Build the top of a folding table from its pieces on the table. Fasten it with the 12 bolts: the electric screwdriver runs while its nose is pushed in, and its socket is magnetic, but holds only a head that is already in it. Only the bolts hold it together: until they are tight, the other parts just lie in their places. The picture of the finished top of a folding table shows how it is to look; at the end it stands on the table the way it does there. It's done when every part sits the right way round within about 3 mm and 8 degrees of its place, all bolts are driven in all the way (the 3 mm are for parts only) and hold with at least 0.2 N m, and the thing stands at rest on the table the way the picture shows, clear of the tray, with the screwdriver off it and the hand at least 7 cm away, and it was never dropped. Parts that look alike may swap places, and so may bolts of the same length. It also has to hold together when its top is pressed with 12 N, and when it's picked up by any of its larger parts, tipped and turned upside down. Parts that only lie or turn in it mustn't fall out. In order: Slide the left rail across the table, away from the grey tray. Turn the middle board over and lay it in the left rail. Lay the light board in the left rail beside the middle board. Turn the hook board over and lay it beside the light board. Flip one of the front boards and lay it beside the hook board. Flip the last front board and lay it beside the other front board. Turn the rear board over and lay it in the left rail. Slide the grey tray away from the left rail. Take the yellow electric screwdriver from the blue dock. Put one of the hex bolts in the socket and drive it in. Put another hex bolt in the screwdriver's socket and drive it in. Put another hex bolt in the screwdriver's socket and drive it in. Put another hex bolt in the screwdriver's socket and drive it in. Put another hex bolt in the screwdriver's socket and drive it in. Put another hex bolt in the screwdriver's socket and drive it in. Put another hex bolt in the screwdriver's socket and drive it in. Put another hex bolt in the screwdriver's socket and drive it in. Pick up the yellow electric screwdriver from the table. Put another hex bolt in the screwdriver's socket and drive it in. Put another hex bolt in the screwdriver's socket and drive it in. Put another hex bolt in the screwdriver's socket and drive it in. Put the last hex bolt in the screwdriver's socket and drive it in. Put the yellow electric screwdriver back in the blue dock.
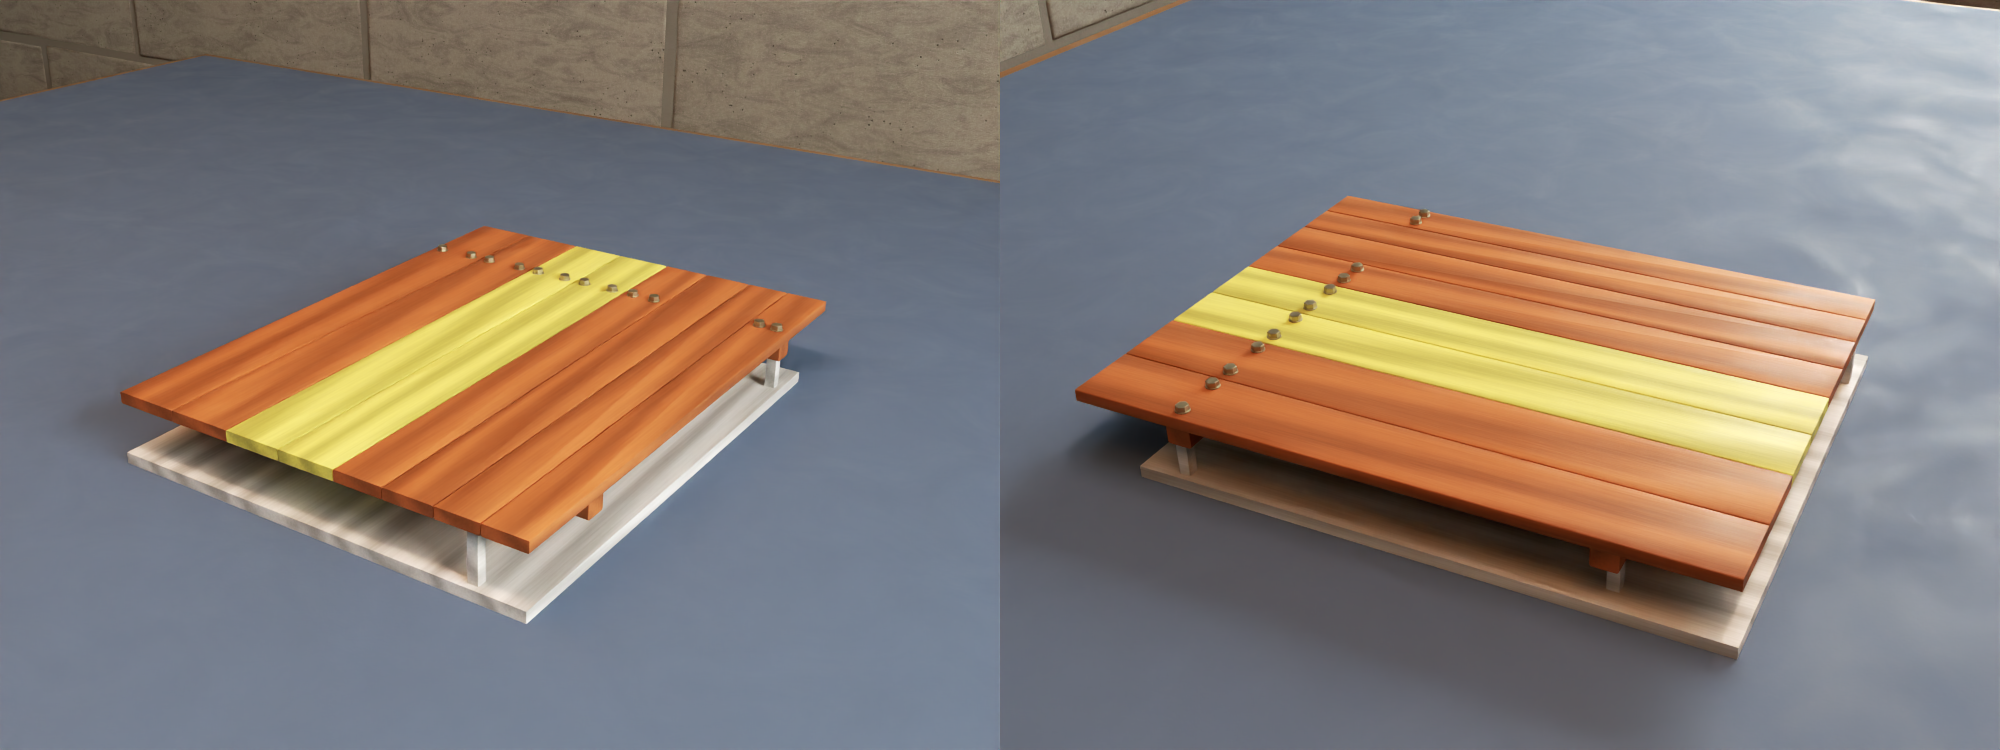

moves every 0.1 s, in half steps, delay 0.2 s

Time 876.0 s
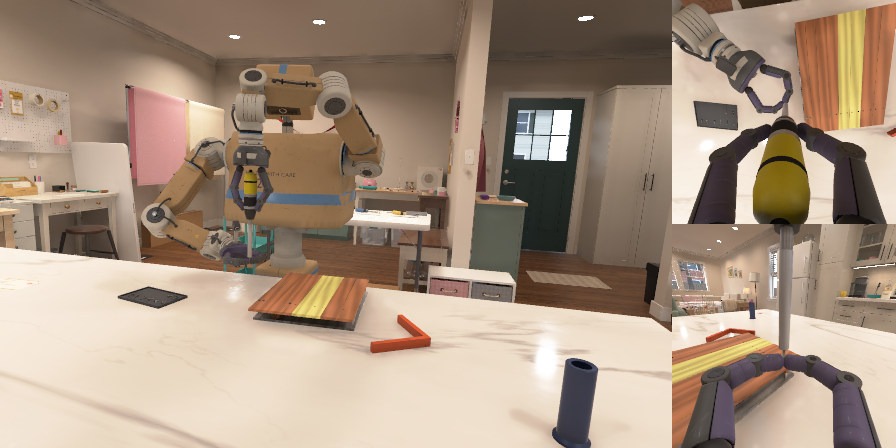C510 R447571506551502414414498449000t500491630i500507630e358556577 L443532503500600505596502471025t500521646i500480646e495460528

Rt500497500
hold
hold
hold
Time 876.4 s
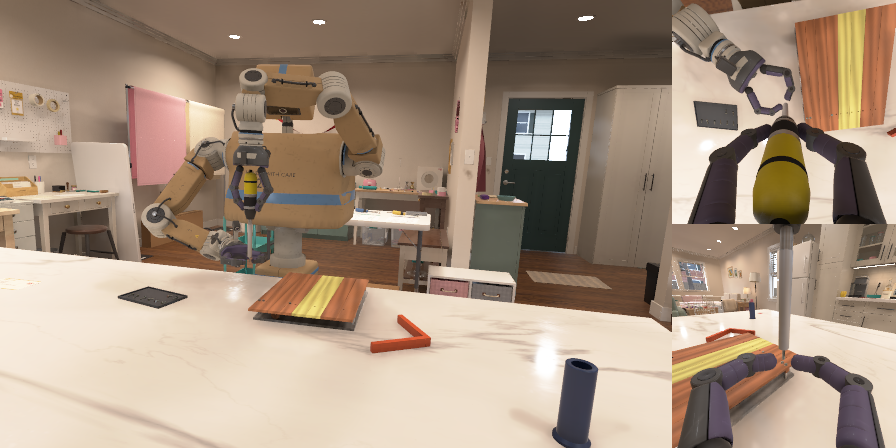C510 R447571506551502414414498449015t500484630i500515630e358556577 L443532503500600505596502471025t500521646i500480646e495460528

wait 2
R500498502
R498500506
R495504514
R492506521
R488508523
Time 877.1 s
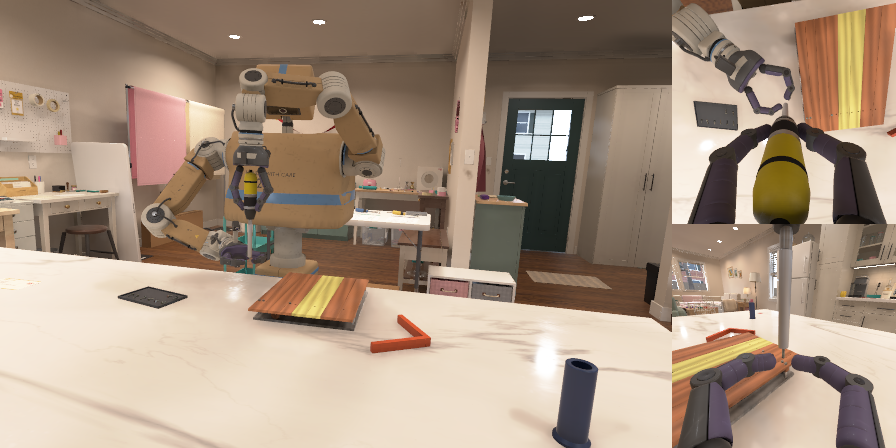C510 R446572506551502414414498449015t500484630i500515630e358556577 L443532503500600505596502471025t500521646i500480646e495460528

R488508523
hold
R498498506
hold
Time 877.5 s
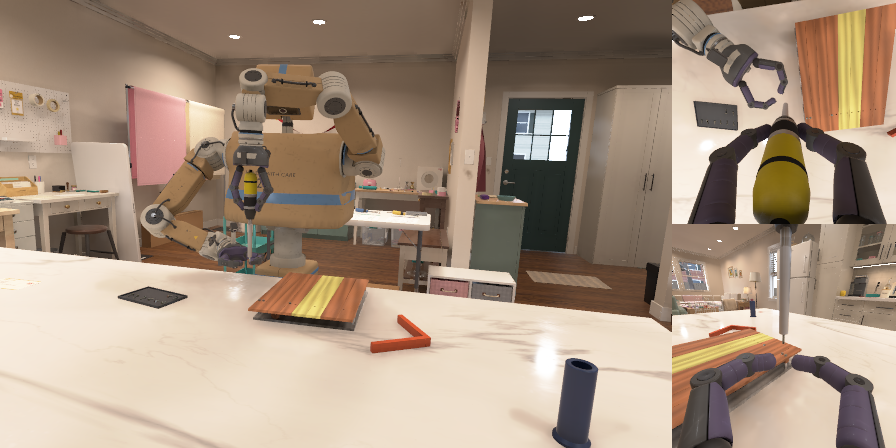C510 R443574511551502414414498449015t500484630i500515630e356557580 L443532503500600505596502471025t500521646i500480646e495460528

hold
hold
hold
Lt500476489
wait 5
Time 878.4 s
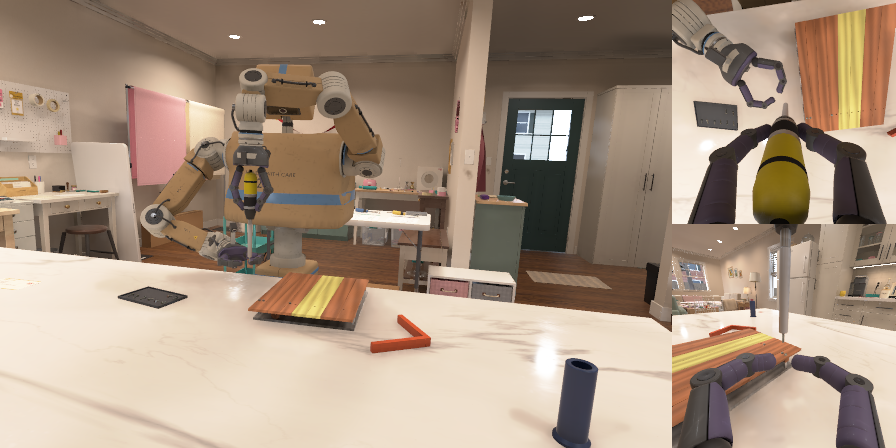C510 R443574511551502414414498449015t500484630i500515630e355557581 L443532503500600505596502471025t500521645i500480646e495460528

hold
hold
hold
hold
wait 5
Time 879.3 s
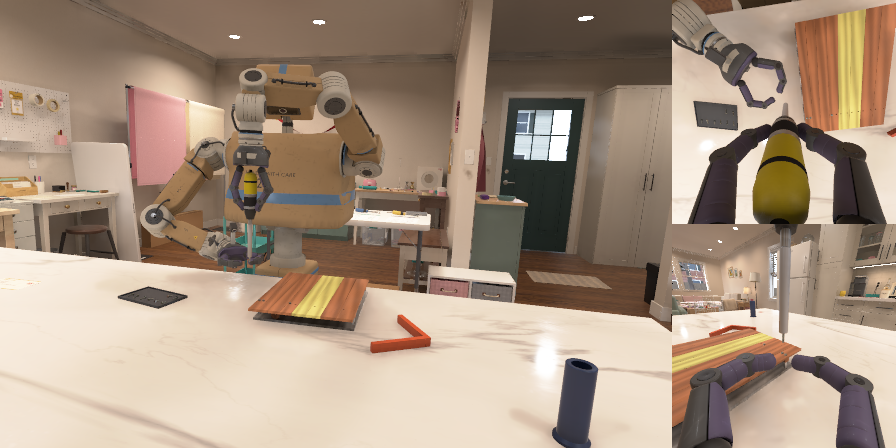C510 R443574511551502414414498449015t500484630i500515630e355557581 L443532503500600505596502471025t500521645i500480646e495460528

hold
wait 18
Rt500503500i500498500
R498498500497498508500t500502500i500499500 L506498502498506500500
R494500500489494517500t500504499i500496499 L510500497498512500500e506496504
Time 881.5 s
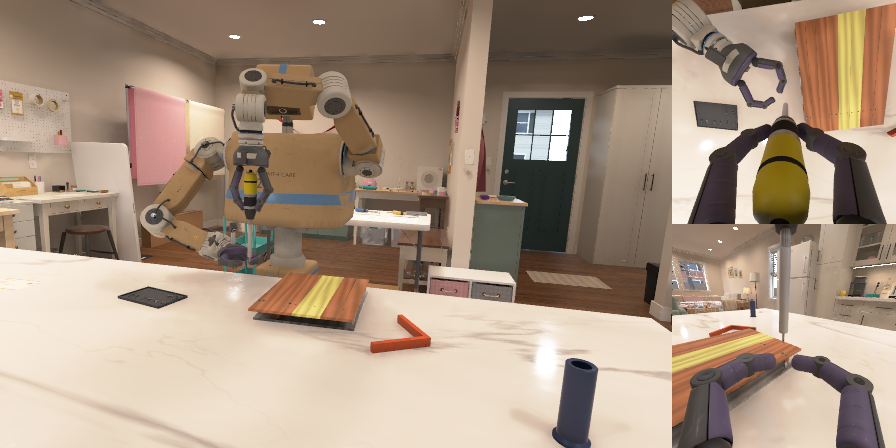C510 R443574511551502414414498449015t500484630i500515630e355557581 L443532503500600505596502471025t500521645i500480646e495460528

R488500501480486530500i500496498 L517502491500526500500e509488507
R480500503469480546500t500503499i500496498 L525504486502538500500
R474500502458474561500t500502499i500497499e448438476 L531506480500552500500e514490501
R468504500451470570500 L534510475500560500500
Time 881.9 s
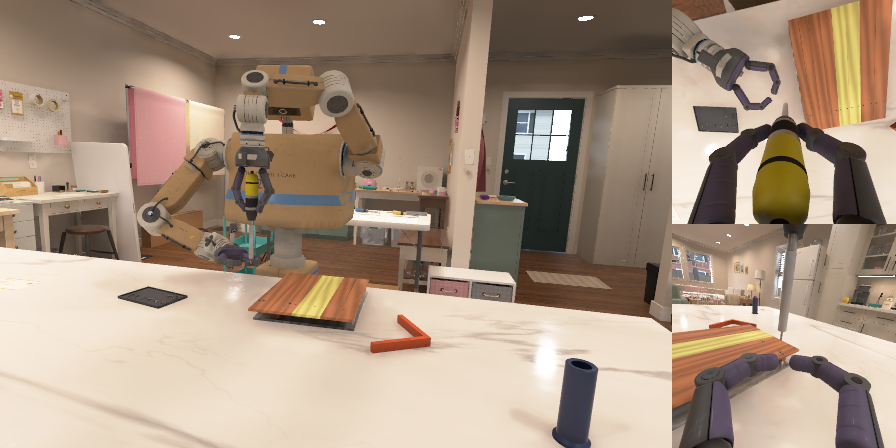C510 R442574511553502415416488447010t500487629i500513630e352554580 L444532503500600505593502464025t500521645i500480646e496459528

R466504499447466572500t500502500i500498500 L538510473500564500500
R466502501443464574500e456422475 L540510475500566500500
R466500501441464573500t500502500i500498500 L540510475498566500500
R468500500441464569500t500498501i500502502e469436492 L538510473498564500500
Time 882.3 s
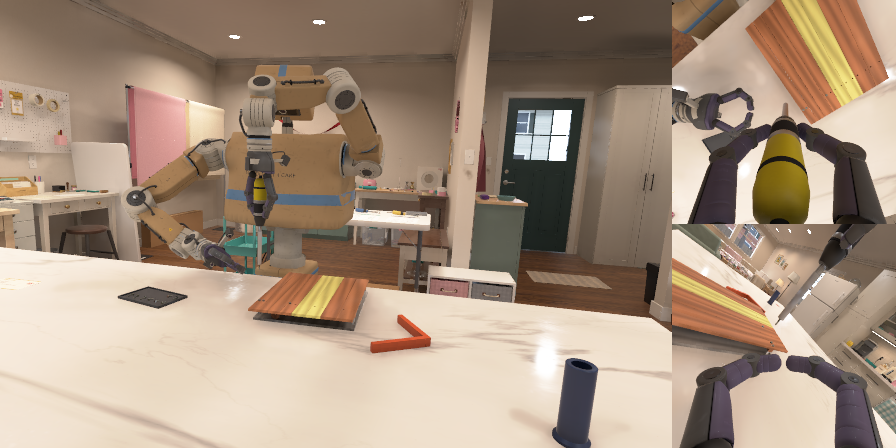C510 R434575510569505428450431447003t500489628i500509628e341541575 L451535498502600505568502427025t500521645i500480646e500457528

R468500498439462569500 L540510473500566500500
R468502500441460567500e480444496 L540510473500564500500e511504491
R468502500439458565500t500499501 L538510473498564500500e515514485
R468498498437456563500e487446491 L538510473498566500500e517518481
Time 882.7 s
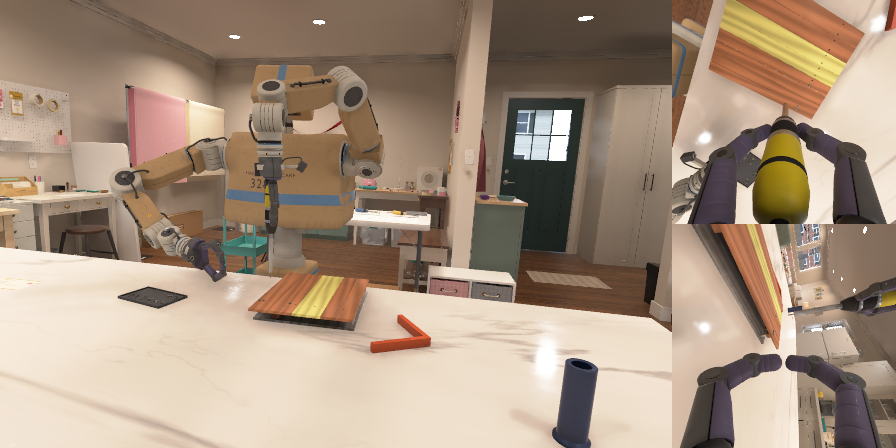C510 R426576509581516444506402481004t500489629i500510630e334527573 L459538493505600503525502403025t500521645i500480646e503456527

R468498498439454563500e491450493 L538508475500564500500e516518479
R468498500438452561500 L538508477500562500500
R468500502440450559500e501452486 L533506480498554500500e513514487
R468500500438446559500 L529506482498548500500
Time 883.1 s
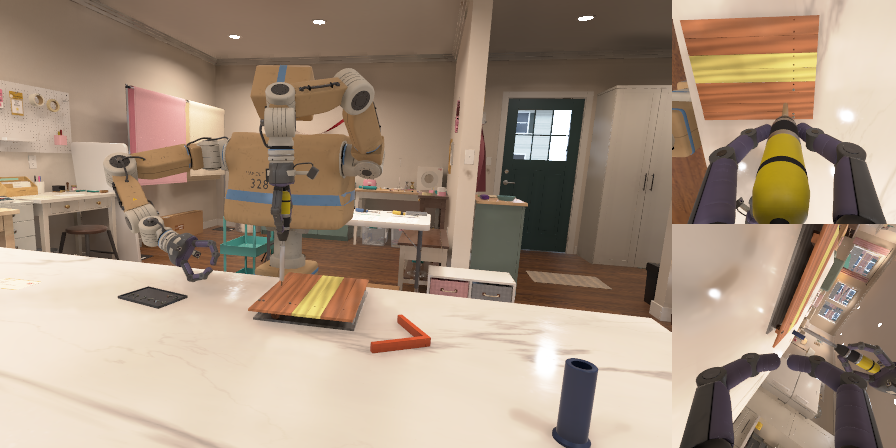C510 R418575508585533459547418534006t500488630i500511630e331516572 L467541488505600501478502402025t500521645i500480646e508459524

R468500500442444556500e509454481 L523504486498536500500e507514489
R468500500442440556500e513458481 L517500491500528500500
R470502502446438554500e516458479 L512500497500518500500
R470500502448436556500e522454474 L508500499498510500500e498506496
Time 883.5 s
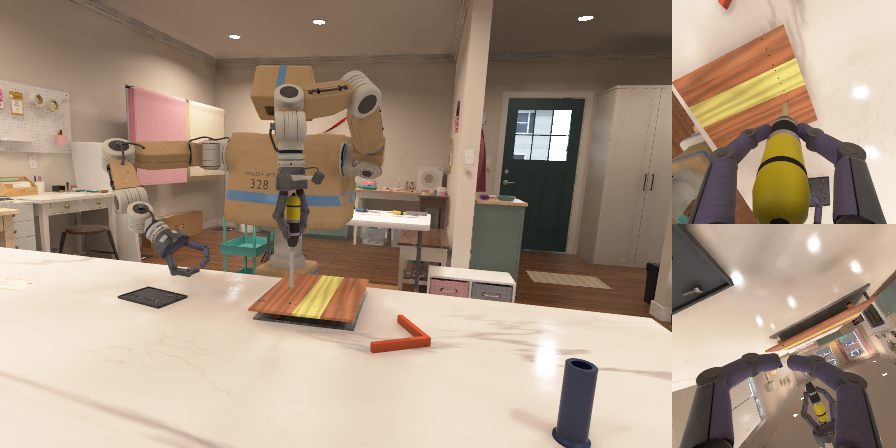C510 R412575508582550471551460576006t500488630i500511630e331505570 L473543485505600499448502415025t500521645i500480646e512461522

R468502502452434556500e524458474 L506498500498504498500
R470498500454430554500 L502494500500502500500
R470508504460428553500e534464469
R472508502462426553500e536472469
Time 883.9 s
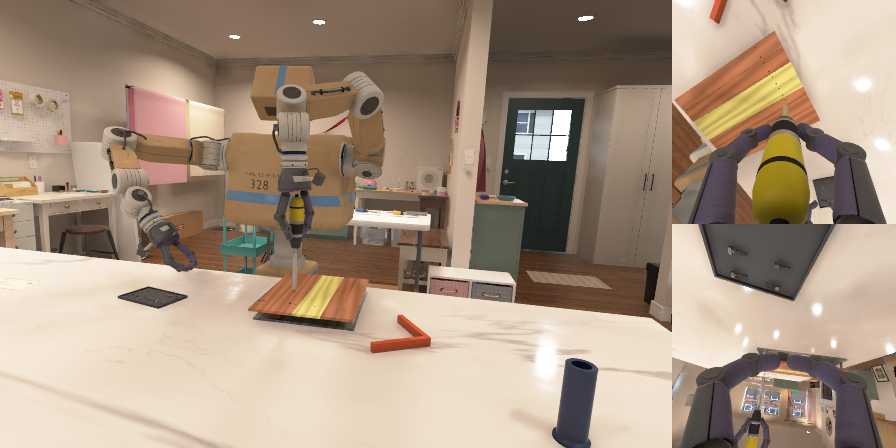C510 R406575509566573482509516598006t500488630i500511630e334496566 L476543483505600497438501422025t500521645i500480646e513461521

R476512502468424553500 L502494504
R482516501472422554500e555478458
R484524503478420554500
R486528503484422553500e567496455
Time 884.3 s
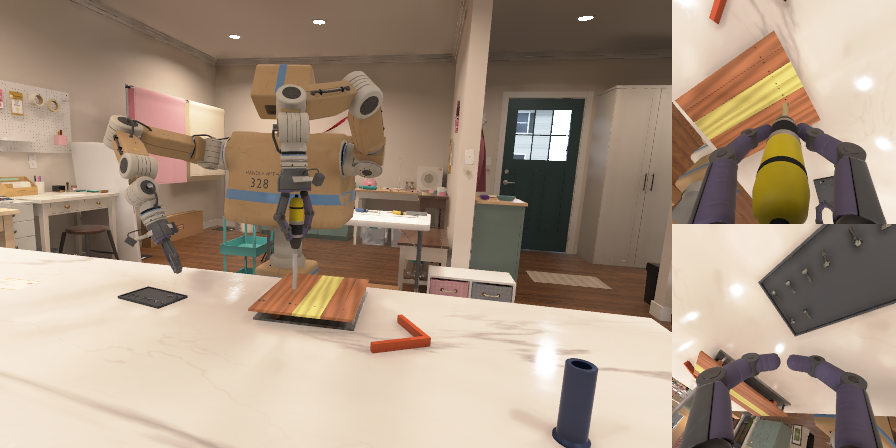C510 R400579510542590489448534578006t500488630i500511630e342488560 L476544484505600498438502422025t500521645i500480646e512461521

R488528501490428549500
R490528503493440541500e559512463
R494522502496458528500
R496516502499474516500
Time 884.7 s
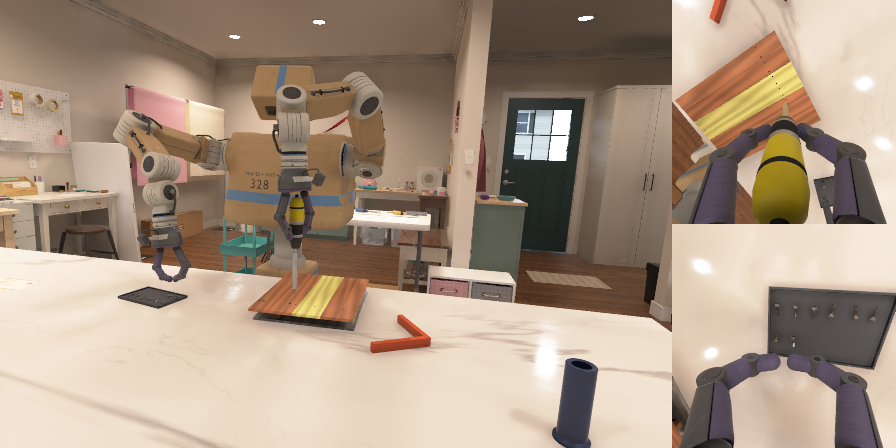C510 R395586512511599492406513531006t500488630i500511630e355486552 L476544484505600498438502422025t500521645i500480646e512461521

R498508502499488508500
R500502504498496504500
hold
hold
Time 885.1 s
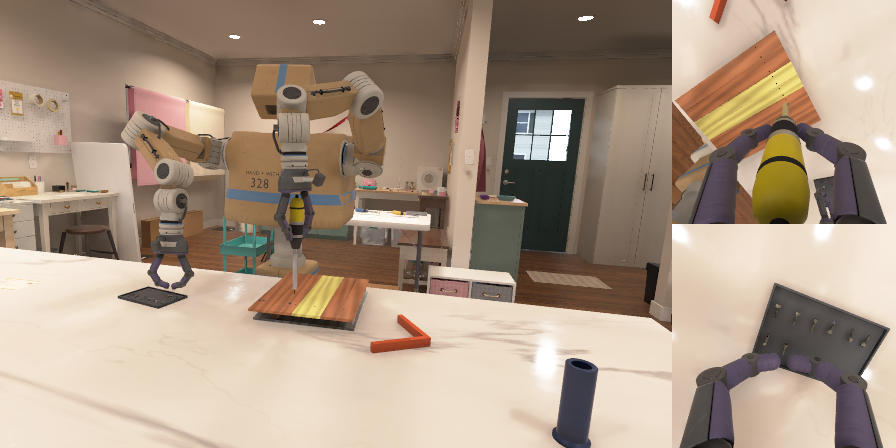C510 R393591512499600491400499509006t500488630i500511630e361488548 L476544484505600498438502422025t500521645i500480646e513461521

hold
hold
hold
hold
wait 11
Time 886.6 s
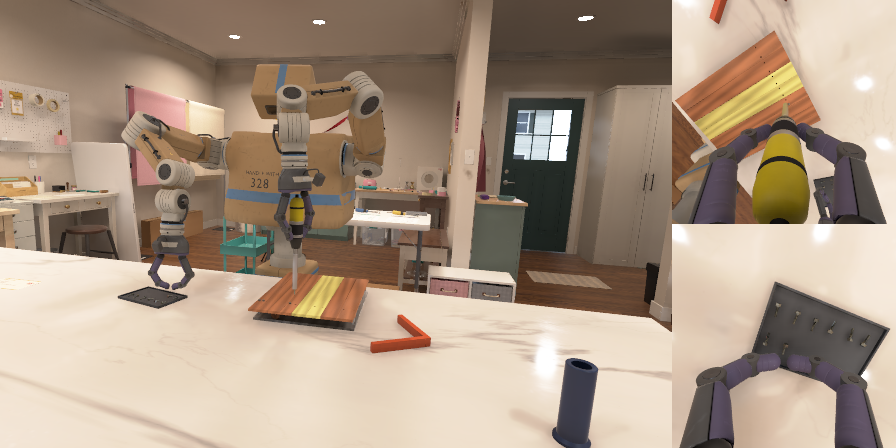C510 R393591513498600491400499509006t500488630i500511630e362488548 L476544484505600498438502422025t500521645i500480646e513461521

hold
hold
hold
hold
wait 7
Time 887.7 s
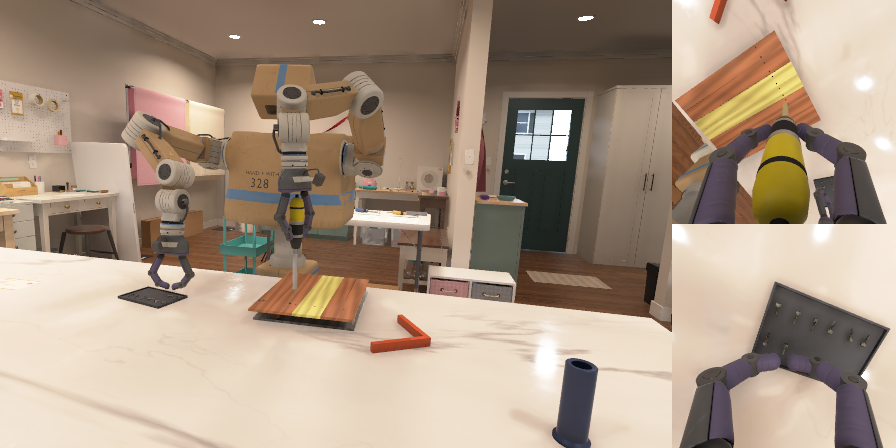C510 R393591513498600491400499509006t500488630i500511630e362488548 L476544484505600498438502422025t500521645i500480646e513461521

hold
hold
hold
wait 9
R500498502
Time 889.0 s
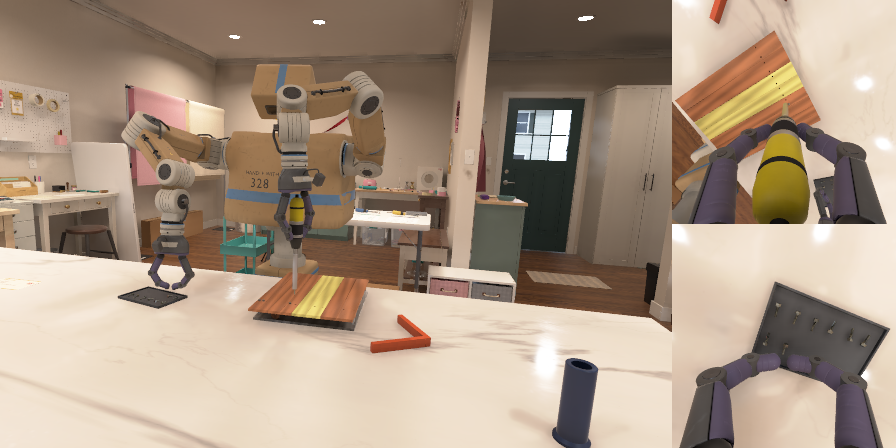C510 R393591513498600491400499509006t500488630i500511630e362488548 L476544484505600498438502422025t500521645i500480646e513461521

R500506502500498500500
R500514502500496500500
R502518502
R502516502500498500500
R500510502
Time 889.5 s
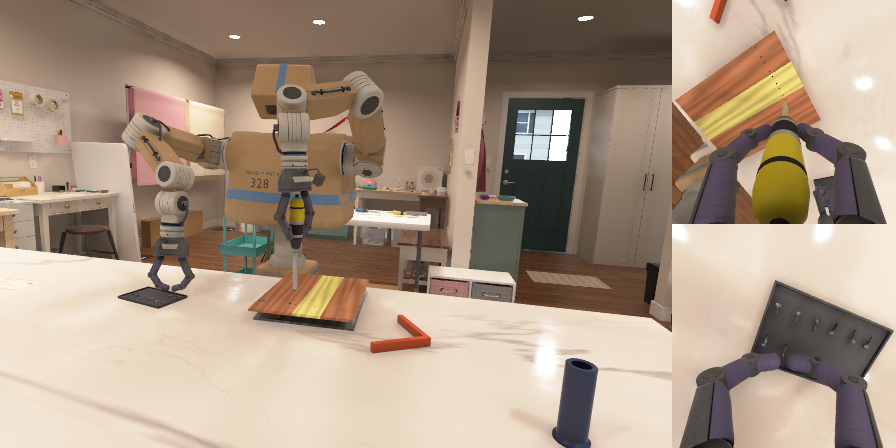C510 R393593513498600491400499508006t500488630i500511630e362489548 L476544484505600498438502422025t500521645i500480646e513461521

R500508502
R500504502e494516500
R500500502
hold
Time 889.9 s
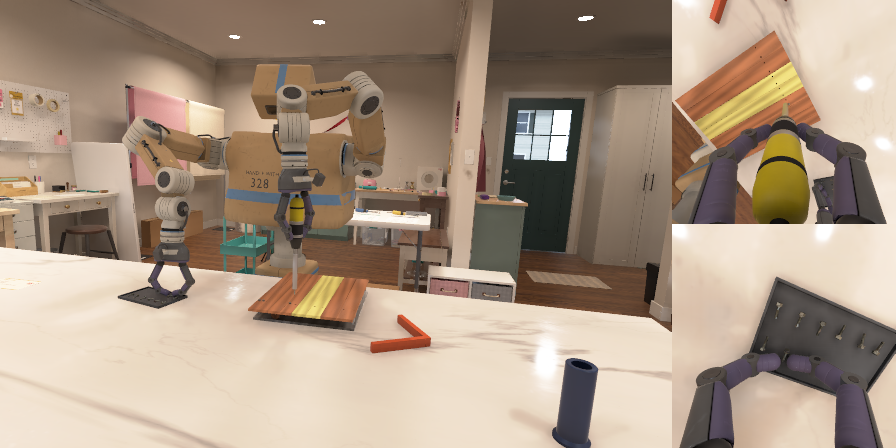C510 R394596512498600491400499507006t500488630i500511630e362491547 L476544484505600498438502422025t500521645i500480646e513461521

hold
R500502502t500502500i500497499
R500498504t500504498i500494497
R500498504t500504498i500493496
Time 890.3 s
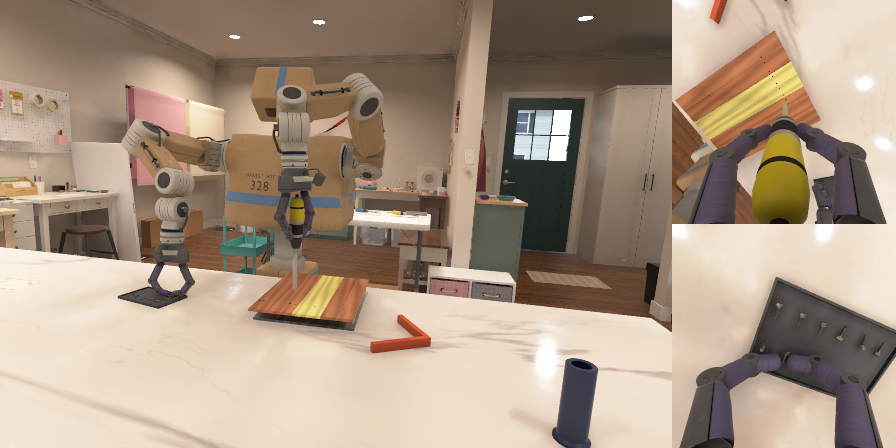C510 R394596512498600491400499507006t500489629i500511630e362493547 L476544484505600498438502422025t500521645i500480646e512462521

R500506502t500504498i500494497
Rt500503499
hold
hold
